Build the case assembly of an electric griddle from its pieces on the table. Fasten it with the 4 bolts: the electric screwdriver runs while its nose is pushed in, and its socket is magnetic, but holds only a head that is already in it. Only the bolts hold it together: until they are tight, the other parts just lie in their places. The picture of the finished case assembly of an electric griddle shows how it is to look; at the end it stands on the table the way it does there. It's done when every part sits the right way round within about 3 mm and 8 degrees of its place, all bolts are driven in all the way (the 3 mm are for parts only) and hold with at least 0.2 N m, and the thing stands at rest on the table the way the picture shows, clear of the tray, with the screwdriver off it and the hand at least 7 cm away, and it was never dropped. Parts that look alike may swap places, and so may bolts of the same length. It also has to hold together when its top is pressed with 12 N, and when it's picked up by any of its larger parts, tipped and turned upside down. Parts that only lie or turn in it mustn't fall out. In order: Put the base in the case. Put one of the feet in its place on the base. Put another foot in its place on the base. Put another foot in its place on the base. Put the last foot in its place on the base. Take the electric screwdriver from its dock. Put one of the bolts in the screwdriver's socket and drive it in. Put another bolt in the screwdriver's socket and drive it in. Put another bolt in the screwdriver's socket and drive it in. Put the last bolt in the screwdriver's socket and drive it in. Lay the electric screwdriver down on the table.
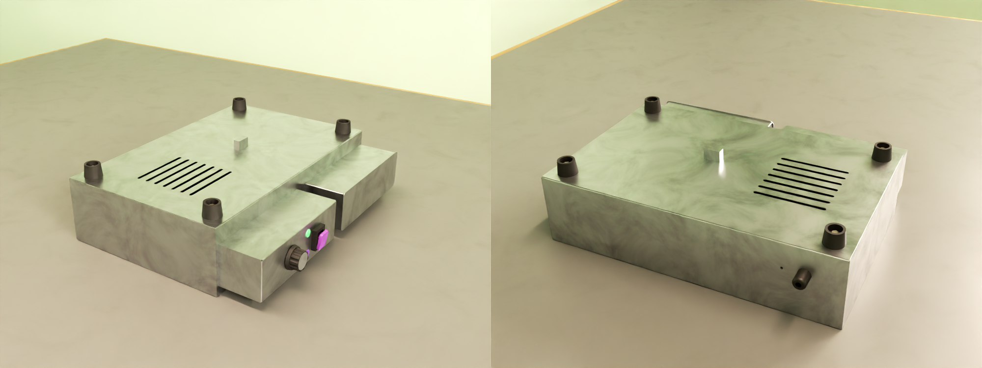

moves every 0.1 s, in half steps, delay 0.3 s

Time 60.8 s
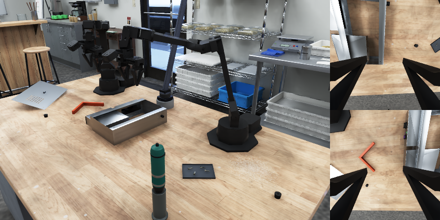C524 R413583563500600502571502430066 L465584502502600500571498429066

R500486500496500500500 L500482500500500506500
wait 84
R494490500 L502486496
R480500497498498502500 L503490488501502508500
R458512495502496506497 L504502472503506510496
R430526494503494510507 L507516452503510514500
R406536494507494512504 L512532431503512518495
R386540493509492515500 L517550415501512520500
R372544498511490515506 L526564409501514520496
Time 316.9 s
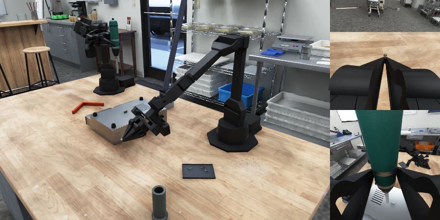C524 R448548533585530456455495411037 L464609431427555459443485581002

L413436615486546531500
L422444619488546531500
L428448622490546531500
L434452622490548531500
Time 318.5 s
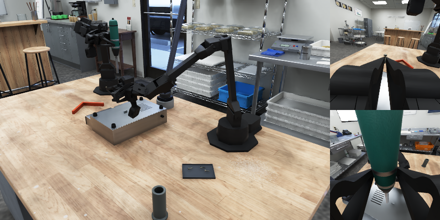C524 R448548533585530456455495411037 L435590508411505546545491589002

L531444586505534516500
L522438558503522516500
L510440531
L505444512
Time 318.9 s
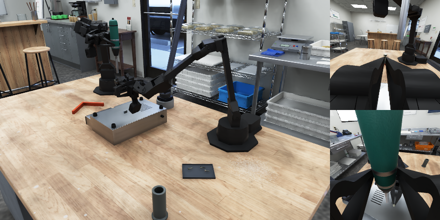C524 R448548533585530455455494411037 L440588527425498566566493575002

hold
hold
hold
hold
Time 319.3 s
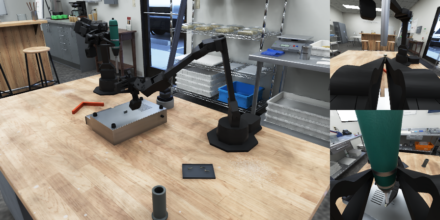C524 R448547533585530455455494411037 L442585532430496571571494570002

hold
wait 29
L502458502
hold
hold
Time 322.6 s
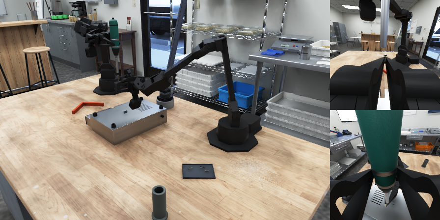C524 R448547533585529455455494411037 L442585532430496571571494570002

hold
hold
hold
hold
hold
hold
hold
hold
hold
hold
hold
hold
hold
hold
hold
hold
hold
hold
hold
hold
hold
hold
hold
hold
hold
hold
hold
hold
hold
hold
hold
L502460502
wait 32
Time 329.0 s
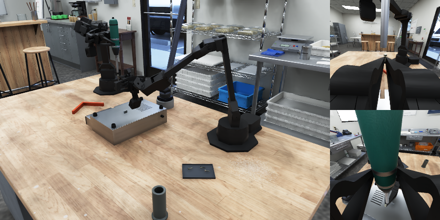C524 R448547533585529455455494411037 L442584532430495571571494570002

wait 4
L502456496
L503452488
L503446482
L502442476
L501444480501500510500
hold
hold
hold
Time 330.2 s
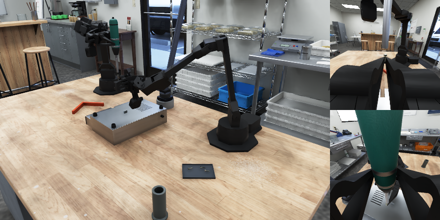C524 R448547533585529455455494411037 L442583530430496572572494569002

L502454498
hold
hold
hold
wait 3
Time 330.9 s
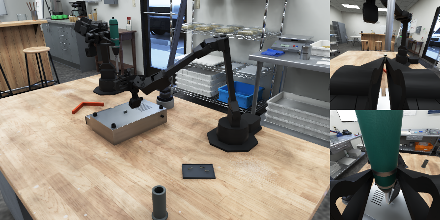C524 R448547533585529455455494411037 L442583529430496572572494569002

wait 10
L502454502
L504452506
L503450508
L505452512
hold
hold
L504456504
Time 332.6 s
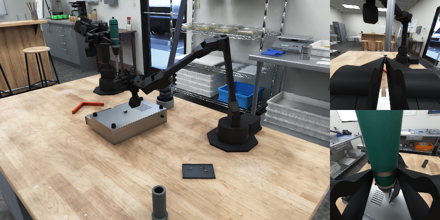C524 R448546533585529455455494411037 L442582529430496572572494569002

hold
hold
hold
hold
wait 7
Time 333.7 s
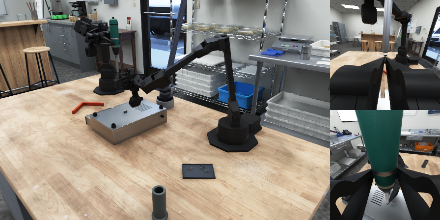C524 R449546533585529455455494411037 L442581530430496572572494569002

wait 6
L502462500
L500466498
L500472496
L498476494
L497480492
hold
hold
hold
hold
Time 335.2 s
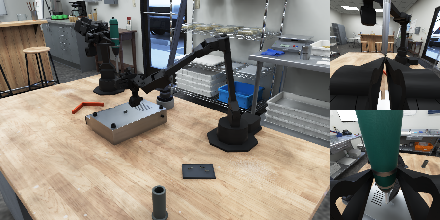C524 R449546533585529455455493411037 L442581530431495572572495569002

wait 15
L496480496
L498474496
L498470496
L500462498
L502454498
L502448500
L504442502
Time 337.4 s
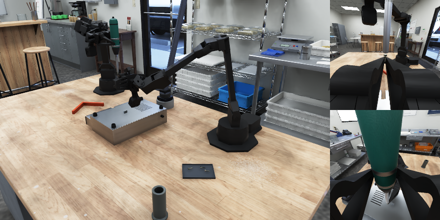C524 R449546533585529455455493411037 L442581530431495572572495569002

hold
hold
hold
hold
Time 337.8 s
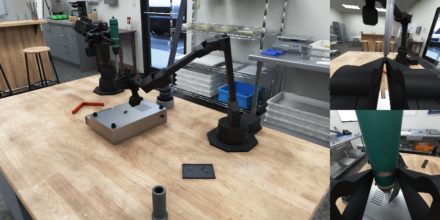C524 R449546533585529455455493411037 L442580530430496572572494569002

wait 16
L504456504
L506460504
L504466502
L504472502
L504478502
L504482500
L504484500
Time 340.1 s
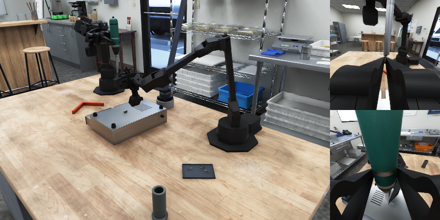C524 R449546533585529455455493411037 L442580530430496571572494570002

hold
hold
hold
hold
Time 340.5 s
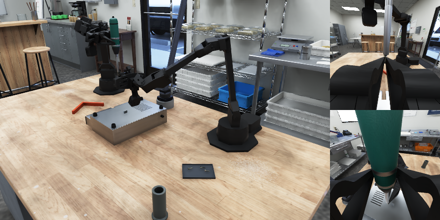C524 R449546533585529455455493411037 L442580530431495572572496569002

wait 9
L502486500
hold
hold
hold
hold
hold
R503454516 L502484500
R503460514 L504474500504500506500
R503468510492500497500 L506462502503500508500
R503476508494500498500 L508452505505502512500
R505484508 L510442505505502514500
R504490504496500500500 L512430507507502516500
R504498502498500500500 L514420507507502518500
R502502500500500502500 L516408507509504523500
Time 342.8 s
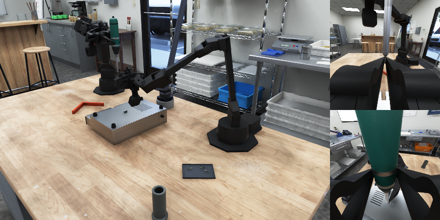C524 R449546533585529455455493411037 L442580530431494572572496569002

R502504500 L518402507
R502498500498500500500 L516410507507502520500
R500488502 L512424503505502518500
R500480506494500498500 L510436503503500514500
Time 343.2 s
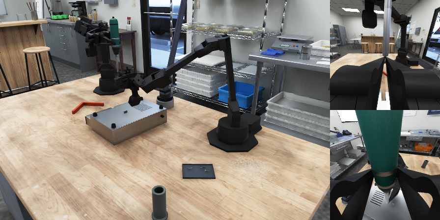C524 R449546533585529455455493411037 L443579530431493572572496569002

R501474508 L510446501501500512500
R501472510 L510446501
hold
hold
